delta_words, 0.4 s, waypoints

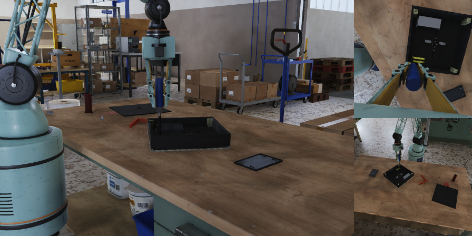R -67 230 1328, 2 100 2, 99 -2 12, 31. Base. Camera 419, 0 22 98, 100 0 0

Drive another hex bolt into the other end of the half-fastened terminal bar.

R left 1 down 10 near 2 tipnear 1 close 31 B500500500
